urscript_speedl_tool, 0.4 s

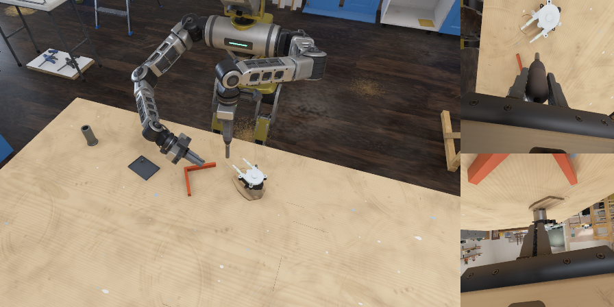R -119 897 715, 80 54 -27, 26 10 96, 4. L -11 695 691, -2 100 -1, -16 -1 -99, 32. Base. Camera 1002, 0 76 65, 100 1 0

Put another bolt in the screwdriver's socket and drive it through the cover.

speedl(in_tool([-0.133, 0.014, 0.135, 0.03, -0.67, 0.25]), a=5) # right
rq_move(255) # right
speedl(in_tool([0.000, 0.000, 0.000, 0.00, 0.00, 0.00]), a=5) # left
rq_move(204) # left
set_base([0.000, 0.000, 0.000])
